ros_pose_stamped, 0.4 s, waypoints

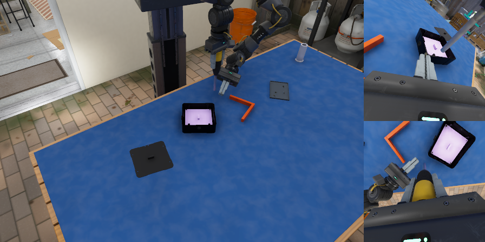R 436 64 248, 0 0 -100, 34 -94 0, 36. L 434 104 79, 67 -66 -33, -61 -75 27, 2. Base. Camera 1324 -397 873, -68 23 -70, 33 94 -2
right_pose: {position: {x: 0.4356, y: 0.0643, z: 0.2481}, orientation: {x: -0.985, y: -0.172, z: 0.000, w: 0.000}}
right_gripper: {position: 0.0359}
left_pose: {position: {x: 0.4340, y: 0.1040, z: 0.0791}, orientation: {x: 0.790, y: -0.200, z: 0.499, w: 0.295}}
left_gripper: {position: 0.0018}
base: {forward: 0.0000, left: 0.0000, turn_left: 0.000}

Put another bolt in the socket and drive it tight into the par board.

right_pose: {position: {x: 0.4358, y: 0.0641, z: 0.2494}, orientation: {x: -0.985, y: -0.173, z: -0.004, w: -0.002}}
right_gripper: {position: 0.0002}
left_pose: {position: {x: 0.4341, y: 0.0771, z: 0.0812}, orientation: {x: 0.727, y: -0.295, z: 0.571, w: 0.240}}
left_gripper: {position: 0.0001}
base: {forward: -0.0001, left: 0.0000, turn_left: -0.001}
